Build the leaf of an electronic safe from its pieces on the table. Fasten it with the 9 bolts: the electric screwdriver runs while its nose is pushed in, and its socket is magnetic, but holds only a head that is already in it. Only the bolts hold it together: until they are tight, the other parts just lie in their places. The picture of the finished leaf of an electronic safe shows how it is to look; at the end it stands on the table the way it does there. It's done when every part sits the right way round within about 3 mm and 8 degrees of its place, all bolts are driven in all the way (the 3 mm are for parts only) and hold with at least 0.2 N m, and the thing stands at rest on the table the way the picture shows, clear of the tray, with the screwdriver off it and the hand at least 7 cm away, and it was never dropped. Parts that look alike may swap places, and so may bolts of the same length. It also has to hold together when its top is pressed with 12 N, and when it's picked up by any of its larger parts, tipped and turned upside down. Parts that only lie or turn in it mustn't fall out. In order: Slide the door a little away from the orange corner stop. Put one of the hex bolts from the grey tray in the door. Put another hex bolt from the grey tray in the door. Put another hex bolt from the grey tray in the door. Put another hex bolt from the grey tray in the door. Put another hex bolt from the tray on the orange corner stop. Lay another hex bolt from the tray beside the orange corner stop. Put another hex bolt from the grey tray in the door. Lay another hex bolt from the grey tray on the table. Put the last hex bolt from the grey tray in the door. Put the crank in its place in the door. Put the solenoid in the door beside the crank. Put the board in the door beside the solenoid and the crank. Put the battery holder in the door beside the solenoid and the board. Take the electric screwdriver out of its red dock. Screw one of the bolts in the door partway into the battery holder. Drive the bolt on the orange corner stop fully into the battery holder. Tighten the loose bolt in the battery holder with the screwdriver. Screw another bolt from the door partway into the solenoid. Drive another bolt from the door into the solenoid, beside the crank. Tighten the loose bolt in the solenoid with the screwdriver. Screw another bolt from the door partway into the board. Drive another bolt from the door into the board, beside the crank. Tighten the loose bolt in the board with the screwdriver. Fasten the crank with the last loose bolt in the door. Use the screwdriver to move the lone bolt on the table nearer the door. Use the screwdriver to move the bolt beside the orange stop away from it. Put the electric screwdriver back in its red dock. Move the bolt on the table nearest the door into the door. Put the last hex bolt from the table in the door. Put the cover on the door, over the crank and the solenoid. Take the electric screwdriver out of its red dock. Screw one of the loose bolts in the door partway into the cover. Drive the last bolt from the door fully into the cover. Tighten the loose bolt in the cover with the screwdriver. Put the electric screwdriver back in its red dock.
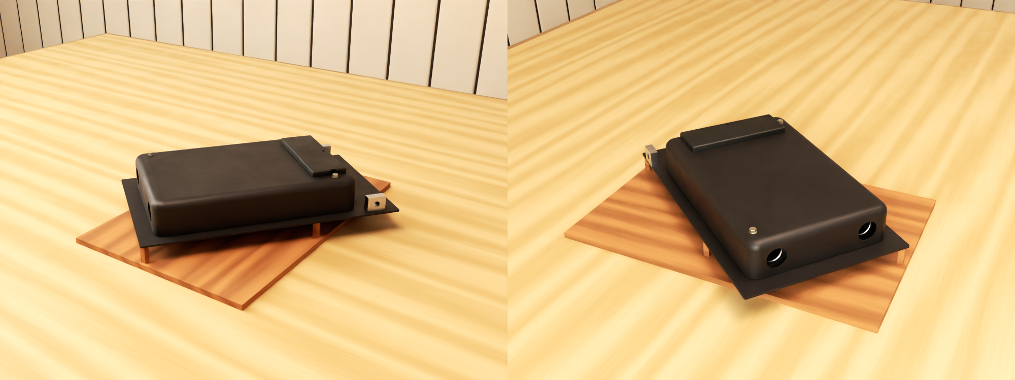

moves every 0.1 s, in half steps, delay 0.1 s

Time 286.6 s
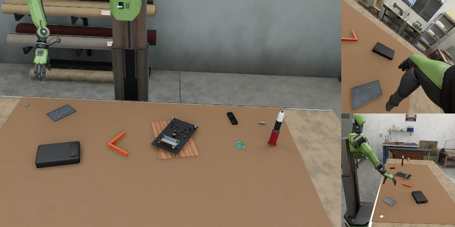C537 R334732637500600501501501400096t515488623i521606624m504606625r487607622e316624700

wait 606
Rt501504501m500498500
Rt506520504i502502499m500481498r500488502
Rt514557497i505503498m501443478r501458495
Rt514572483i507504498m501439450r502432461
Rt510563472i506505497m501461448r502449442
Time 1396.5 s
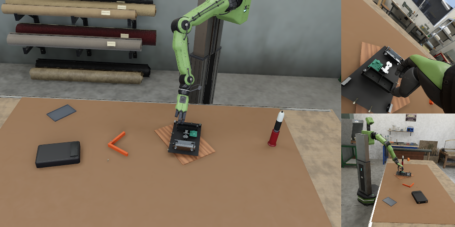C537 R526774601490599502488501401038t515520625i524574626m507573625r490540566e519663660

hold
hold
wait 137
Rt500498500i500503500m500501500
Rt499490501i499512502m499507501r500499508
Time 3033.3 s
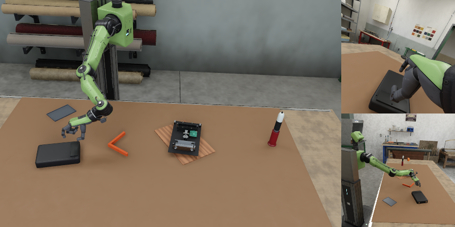C537 R389770545470589466409463481024t522528613i517592619m506543572r490540565e392727632

Rt506527487i507509500m499499495r500499496
Rt502513492i504504500m500499498r500499496
Rt500507495m500498499
Rt500503498i501501500m500499499
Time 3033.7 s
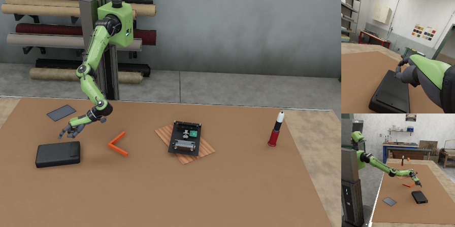C537 R389770545470589466409463481000t533575598i528610622m505542565r490538559e392727632

Rt500502498
Rt500502498m500499499
hold
hold
R496500499 B500500493
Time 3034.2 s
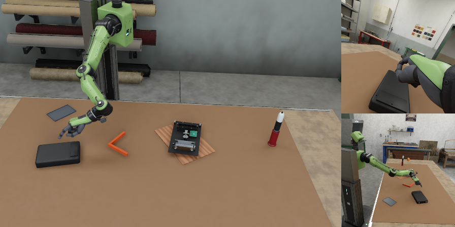C537 R389770545470589466409463481000t533578595i529610622m505540564r490538558e392727632

R477500499501504502500 B500500480
R446504494499512504500 B500500462
R416506495501516504500 B500500446
R406508499501518504500 B500500435
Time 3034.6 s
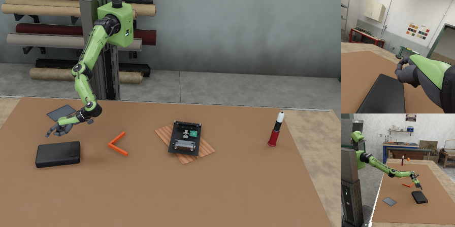C537 R367770547465589470408461492000t533578595i529610622m505540564r490538558e385726632

R415504505501516502500 B500500429
R438502510501512502500 B500500428
R466498509 B500500430
R497500502 B500500439
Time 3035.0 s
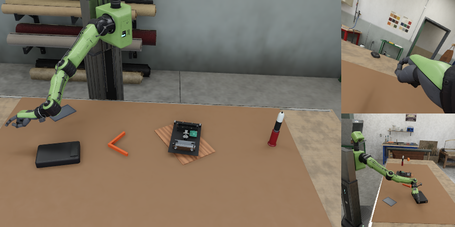C537 R311771563457589484411460520000t533578594i529610622m505540564r490538558e362724638

R527498494498496501500 B500500451
R557496482497490500500 B500500466
R578494473499484498500 B500500483
R589492469497482497500
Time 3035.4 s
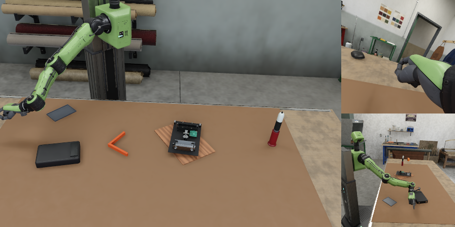C537 R294771575455588487413460528000t533578594i529610622m505540564r490538558e346724646

R583492474497484497500
R558494485497488497500
R529498491
R510500497
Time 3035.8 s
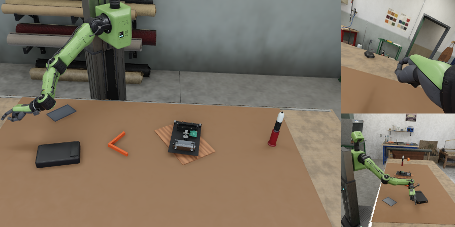C537 R308769570459589481409462519000t533578594i529610622m505540564r490538558e345727648

R503500497502498499500
hold
R500498500500500500500
hold
hold
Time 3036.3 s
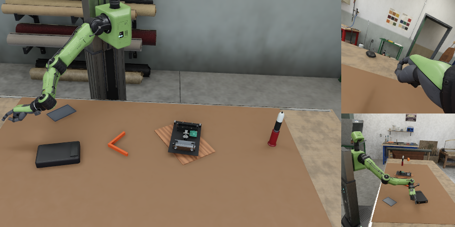C537 R309770569459589481409463518000t533578594i529610622m505540564r490538558e346727648

R500500500
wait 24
R501498502
R501494502
R500492500
R500494500
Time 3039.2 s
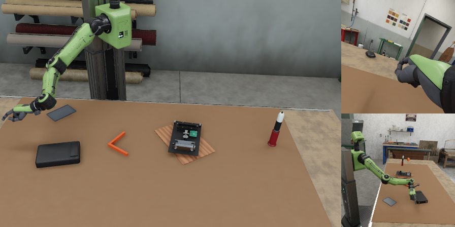C537 R309769570459589481409462518000t533578594i529610622m505540564r490538558e345727648

hold
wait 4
R506502498502498499500
R525508495506490498500
R543516492510482497500
